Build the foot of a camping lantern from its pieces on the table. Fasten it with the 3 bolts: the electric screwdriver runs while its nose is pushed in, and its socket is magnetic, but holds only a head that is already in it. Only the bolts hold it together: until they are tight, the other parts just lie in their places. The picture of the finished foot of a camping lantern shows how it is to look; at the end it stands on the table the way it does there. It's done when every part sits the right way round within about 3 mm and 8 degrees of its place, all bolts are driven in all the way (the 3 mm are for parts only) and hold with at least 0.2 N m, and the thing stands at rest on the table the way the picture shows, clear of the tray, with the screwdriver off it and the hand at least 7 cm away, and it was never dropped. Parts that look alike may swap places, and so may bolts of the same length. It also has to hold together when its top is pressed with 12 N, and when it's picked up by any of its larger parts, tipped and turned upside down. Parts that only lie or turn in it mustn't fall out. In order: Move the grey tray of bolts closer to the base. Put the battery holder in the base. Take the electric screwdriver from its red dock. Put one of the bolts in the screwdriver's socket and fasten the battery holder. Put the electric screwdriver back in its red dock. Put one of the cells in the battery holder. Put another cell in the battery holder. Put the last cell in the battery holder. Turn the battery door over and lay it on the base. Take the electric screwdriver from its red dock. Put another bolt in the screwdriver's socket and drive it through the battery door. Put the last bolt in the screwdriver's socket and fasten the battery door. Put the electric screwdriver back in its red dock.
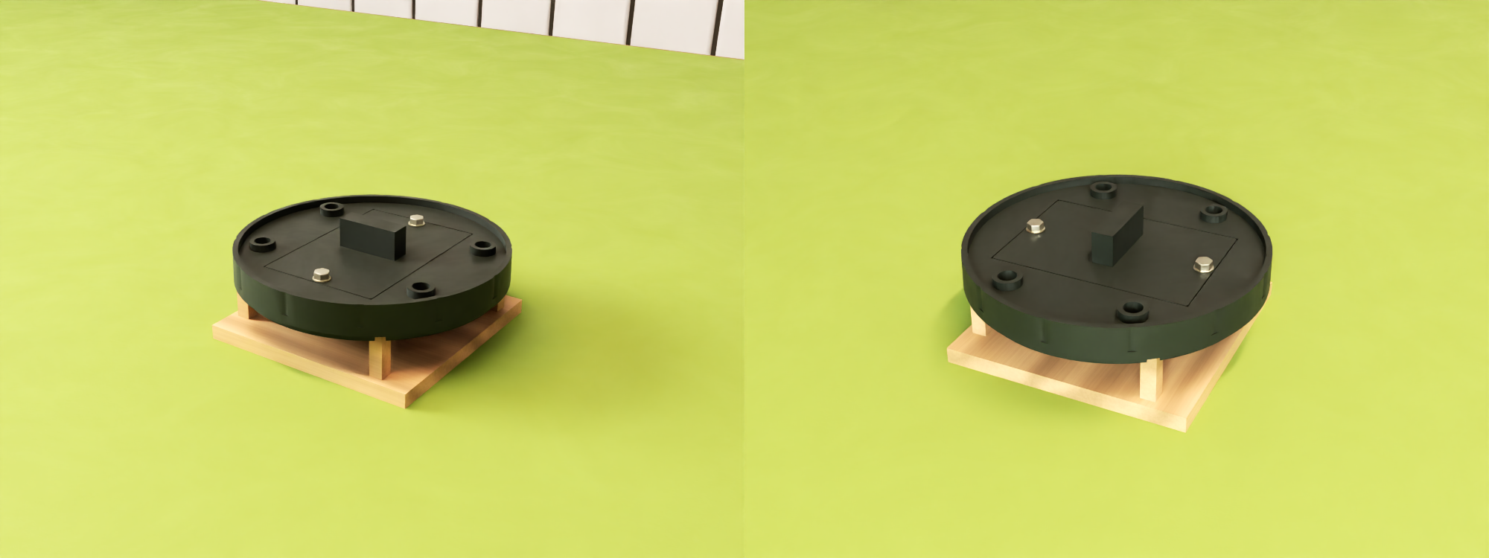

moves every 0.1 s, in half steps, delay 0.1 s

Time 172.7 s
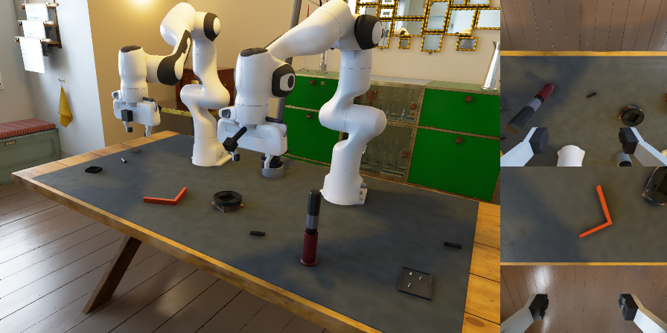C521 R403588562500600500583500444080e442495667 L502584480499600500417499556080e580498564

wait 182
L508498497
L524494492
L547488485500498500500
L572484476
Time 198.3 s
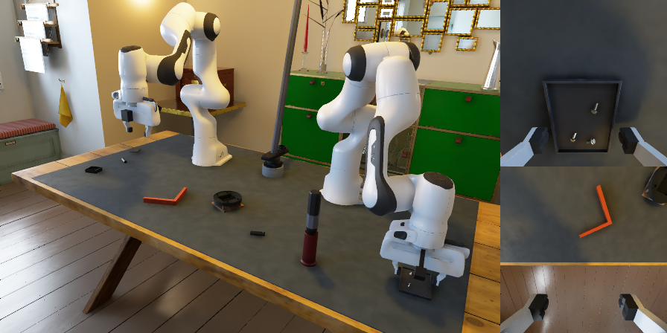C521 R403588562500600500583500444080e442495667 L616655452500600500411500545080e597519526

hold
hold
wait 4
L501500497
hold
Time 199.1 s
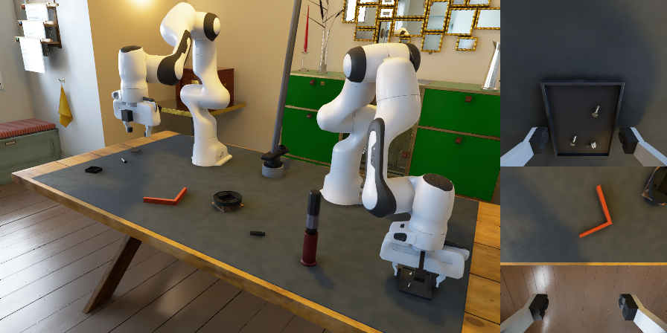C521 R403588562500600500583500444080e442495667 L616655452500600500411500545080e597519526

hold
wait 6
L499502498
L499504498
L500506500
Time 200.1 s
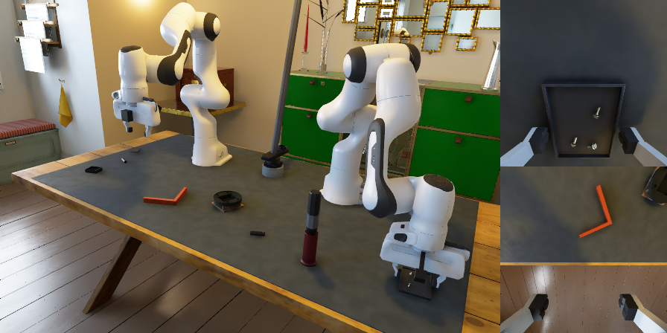C521 R403588562500600500583500444080e442495667 L616656451500600500411500545080e597519525

hold
L501504502
L501504502
L501506502
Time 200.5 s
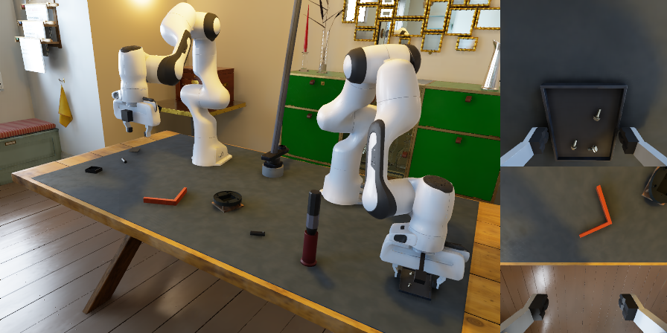C521 R403588562500600500583500444080e442495667 L616656452500600500411500545080e597520525

L500506500
hold
L500502500
hold
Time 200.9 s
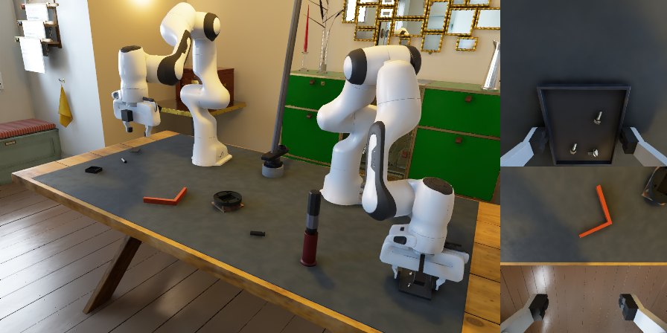C521 R403588562500600500583500444080e442495667 L616657452500600500411500545080e597520525

hold
hold
L500500500500500500460
L500500500500500500460
L500500500500500500460
L500500500500500500490
L500500500500500500490
L500500500500500500490
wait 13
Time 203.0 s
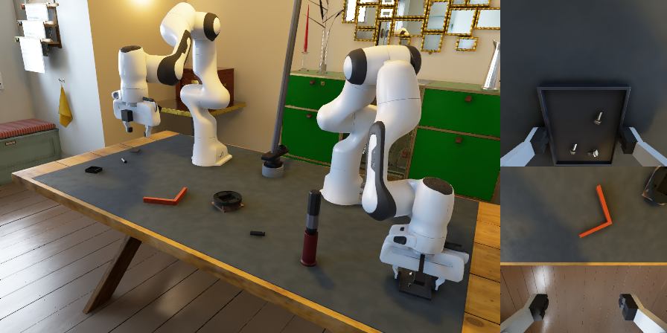C521 R403588562500600500583500444080e442495667 L616657452500600500411500545078e597520525

hold
hold
hold
hold
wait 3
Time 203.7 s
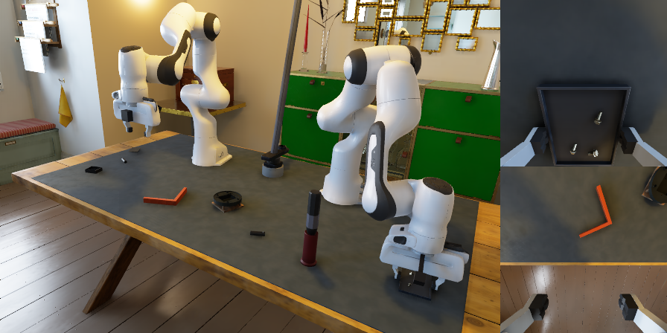C521 R403588562500600500583500444080e442495667 L616657452500600500411500545078e597520525

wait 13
R498502501
R493514507 L500494500
R482530516 L502490499
R470554531 L502486499
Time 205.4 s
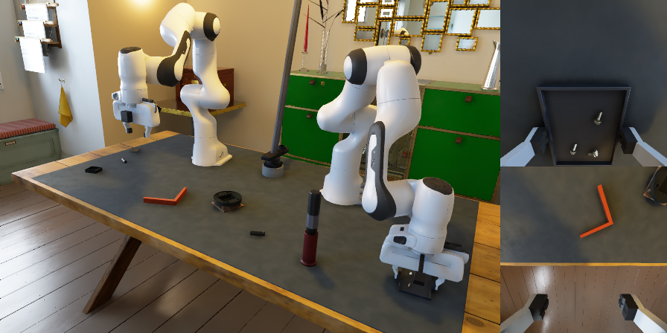C521 R401591563500600501583500445080e441495667 L616657452500600500411500545078e597520525

R459570540 L501482497
R453580546 L499470498
R452578547 L497448499
R450582548 L493418500
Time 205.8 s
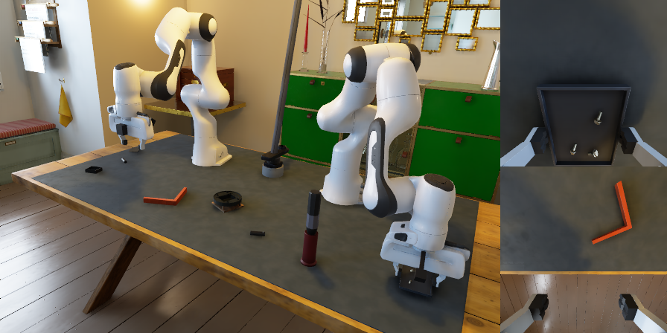C521 R390609574501600501583500445080e438496664 L616650452499600500411500545078e597517528

R449580546 L483400503
R457574544 L468396513
R466560536 L452400521
R477542524 L441408526
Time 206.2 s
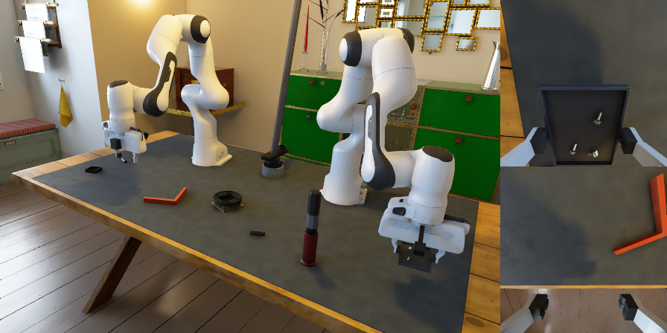C521 R382623582501600501583500444080e432499659 L608630455500600499410500545078e595506542

R484526515 L436414526
R494512506 L433416525
R499504503 L432414526
L432412531
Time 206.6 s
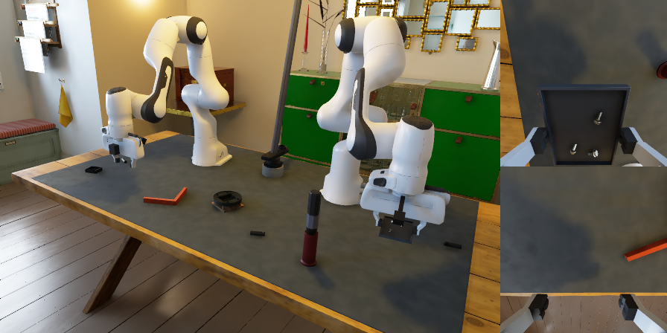C521 R380626583500600500583500444080e430500658 L595614461500600499410500544078e595498557

L430412532
L429414530
L431416529
L427418534
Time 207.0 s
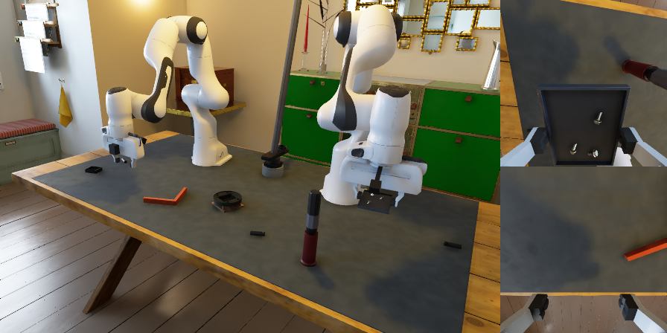C521 R380626583500600500583500444080e430500658 L580597467499600499410500544078e598494572

L422422537
L415430537
L412438537
L407448540
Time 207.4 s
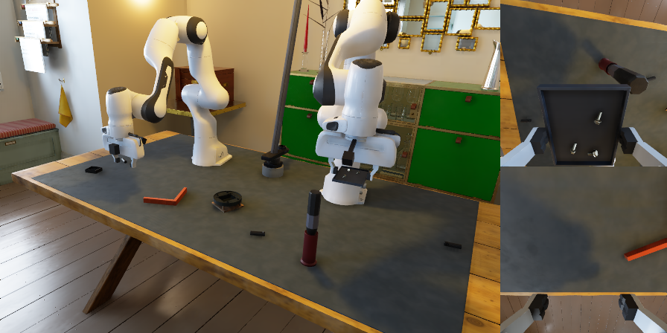C521 R380626583500600500583500444080e430500658 L562584475499600499410500544078e599493582

L403460542
L402472543
L400482544
L401494546
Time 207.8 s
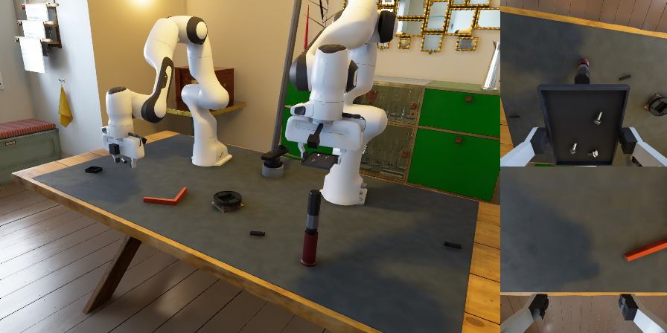C521 R380626583500600500583500444080e430500658 L542580485499600500410500544078e598493585

L401504546
L404512546
L403518545
L406526542
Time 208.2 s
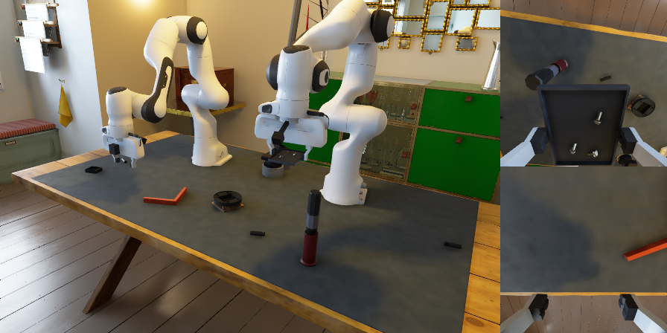C521 R380626583500600500583500444080e430500658 L524583493499600500410499544078e594493582

L410532540
L411536539
L411540539
L411544539
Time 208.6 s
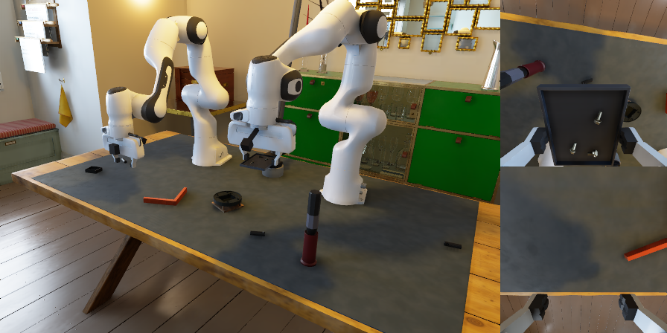C521 R380626583500600500583500444080e430500658 L505592501499600500410499544078e586494576

L411548539
L412550541
L413550543
L414548540
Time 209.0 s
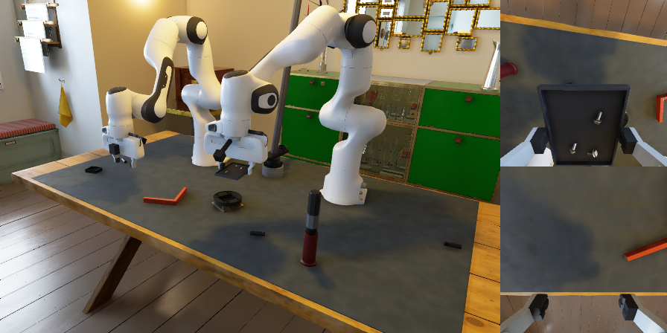C521 R380626583500600500583500444080e430500658 L486603510500600500410499544078e575498568

L416548536
L416548536
L416550539
L416552539
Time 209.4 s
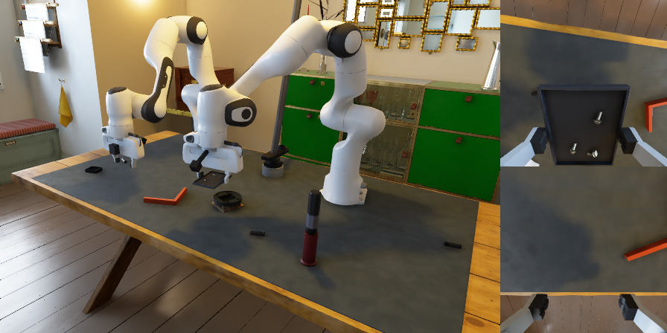C521 R380626583500600500583500444080e430500658 L468614518500600500410499544078e563505560

L416552539
L416552539
L415552537
L415552534
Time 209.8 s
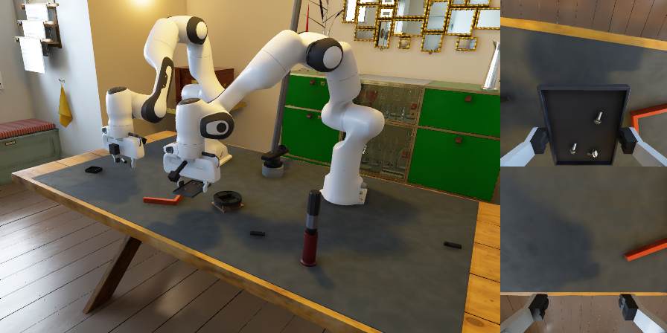C521 R380626583500600500583500444080e430500658 L448628527500600501410500544078e549516556

L418550531
L425554531
L436560526
L458570519
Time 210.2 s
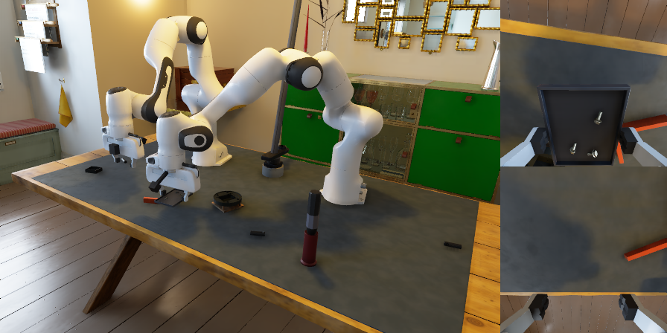C521 R380626583500600500583500444080e430500658 L433641534500600501411499545078e536531555

L478572509
L493564504
L500548500
L502530499
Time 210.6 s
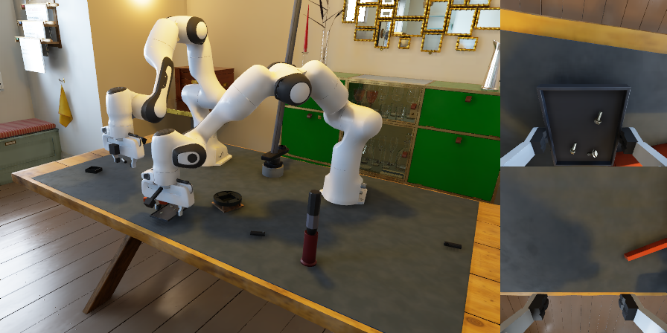C521 R380626583500600500583500444080e430500658 L432654535499600500411499545078e531540555

L501516497
L499504498
hold
L500494500
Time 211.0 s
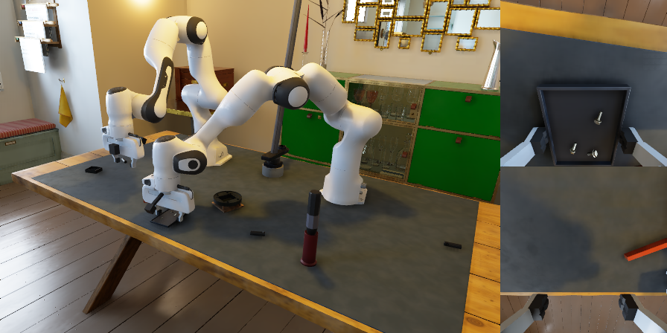C521 R380626583500600500583500444080e430500658 L432657535499600500411499545078e530542555

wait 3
L499496498
hold
L500498500
hold
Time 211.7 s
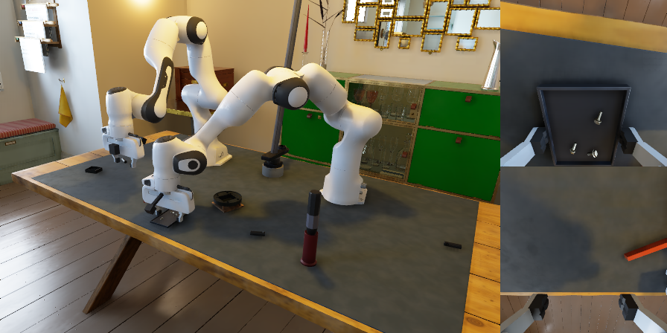C521 R380626583500600500583500444080e430500658 L432657535499600500411499545078e530542555

L498498501
hold
L499496498
L499498498
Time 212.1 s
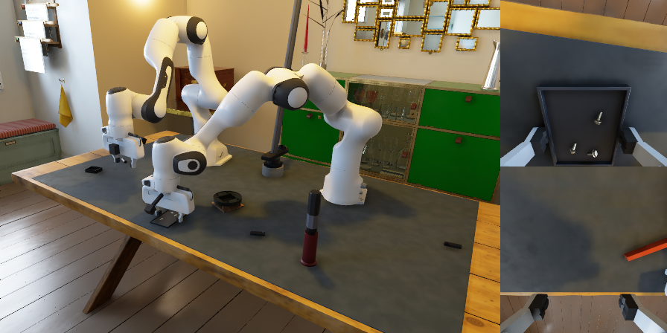C521 R380626583500600500583500444080e430500658 L432657535499600500411499545078e529543555

hold
hold
L499498498
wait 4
L499504498500500500514
hold
hold
hold
